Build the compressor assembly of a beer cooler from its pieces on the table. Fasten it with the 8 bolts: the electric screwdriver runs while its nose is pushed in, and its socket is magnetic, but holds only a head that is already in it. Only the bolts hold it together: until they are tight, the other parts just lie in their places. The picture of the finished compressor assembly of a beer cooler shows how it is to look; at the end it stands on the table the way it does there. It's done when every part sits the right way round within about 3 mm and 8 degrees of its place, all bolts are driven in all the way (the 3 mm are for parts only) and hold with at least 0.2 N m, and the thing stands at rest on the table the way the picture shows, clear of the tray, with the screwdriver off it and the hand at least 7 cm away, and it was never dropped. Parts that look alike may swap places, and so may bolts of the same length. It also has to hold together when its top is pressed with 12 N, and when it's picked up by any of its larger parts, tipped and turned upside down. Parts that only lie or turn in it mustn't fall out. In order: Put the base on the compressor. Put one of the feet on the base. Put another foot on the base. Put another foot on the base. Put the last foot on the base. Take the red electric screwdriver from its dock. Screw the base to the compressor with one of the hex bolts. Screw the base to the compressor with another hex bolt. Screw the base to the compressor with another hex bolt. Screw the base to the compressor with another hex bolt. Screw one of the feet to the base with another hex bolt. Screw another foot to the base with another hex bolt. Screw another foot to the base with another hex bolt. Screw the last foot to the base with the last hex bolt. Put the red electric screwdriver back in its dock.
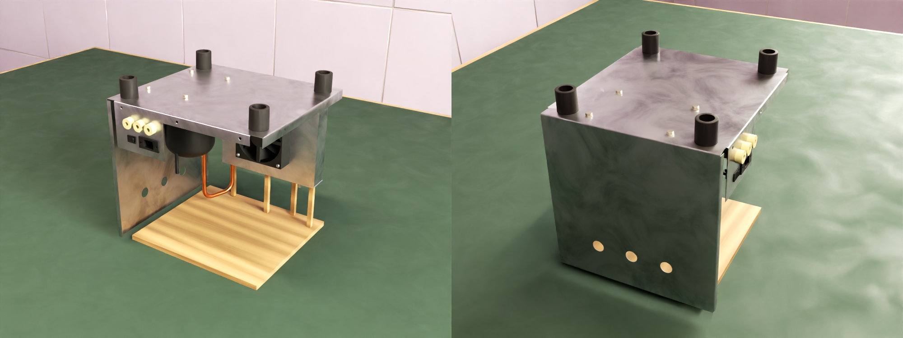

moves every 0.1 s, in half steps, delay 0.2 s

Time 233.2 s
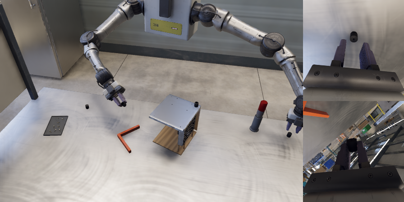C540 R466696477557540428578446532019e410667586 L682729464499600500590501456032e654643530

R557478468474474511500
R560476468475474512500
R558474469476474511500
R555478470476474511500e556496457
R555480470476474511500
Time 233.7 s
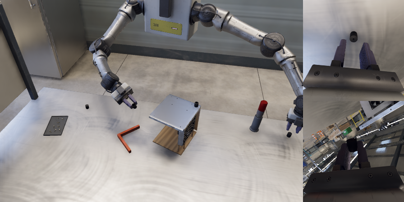C540 R479691470569532435572462558019e425674576 L682729464499600500590501456032e654643530

R557478468476476511500
R557478468476476511500
R555480470476474511500
R546490471479478511500
R536504476483484509500
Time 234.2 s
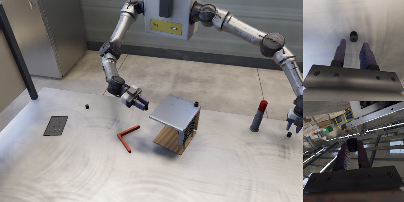C540 R496684460581526447557486581019e442672564 L682729464499600500590501456032e654643530

R522520488490490505500
R508528497
R500524500
hold
R500500500
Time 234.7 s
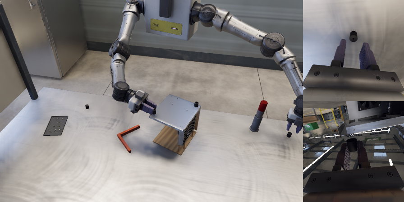C540 R504686455586525456546500589019e456666556 L682729464499600500590501456032e654643530

hold
hold
hold
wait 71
R501504499 L500510500
R503506497 L500524503501500499500
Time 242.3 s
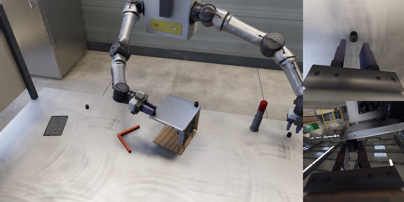C540 R504688455586525455546500589019e457667556 L682729464499600500590501456032e654643530

R501508499 L500536503
R500506500 L500540503
R500504500 L500534503
L500524500
L501512499
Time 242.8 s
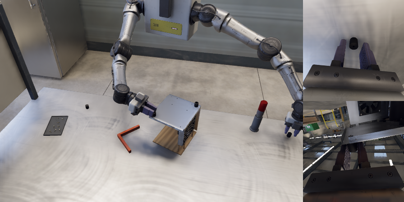C540 R504689455586525455546500589019e458667556 L682737464499600501590501456032e651649528

hold
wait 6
R500500500500500500515 L500500500500500500467
R500500500500500500512
hold
hold
